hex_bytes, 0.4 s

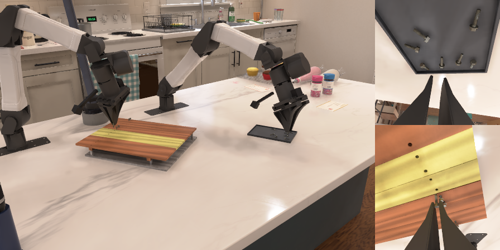R -258 378 995, 20 93 30, -84 0 54, 6. L 323 414 986, 31 86 -40, 80 0 61, 13. Camera 1209, -1 37 93, 100 3 0

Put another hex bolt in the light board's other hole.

80580A8278077E37FEFFF8428108447DE81B7D2D4B
